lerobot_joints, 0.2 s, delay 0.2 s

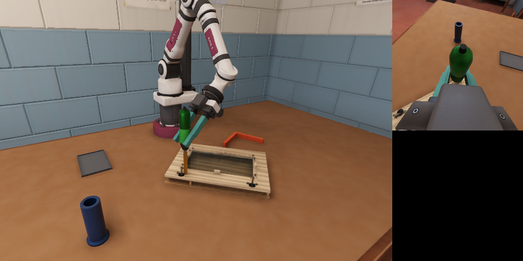R joints -5 29 119 -87 60 123, 388 -144 154, 19 -72 -66, -97 -24 -1, 31. Camera 873 -397 426, -78 48 -40, 52 86 2
{"j1.pos": -5.2, "j2.pos": 29.0, "j3.pos": 119.4, "j4.pos": -87.3, "j5.pos": 59.7, "j6.pos": 122.9, "grip.pos": 39}

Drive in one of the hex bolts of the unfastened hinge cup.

{"j1.pos": -5.1, "j2.pos": 29.5, "j3.pos": 119.7, "j4.pos": -88.0, "j5.pos": 59.8, "j6.pos": 123.5, "grip.pos": 0}
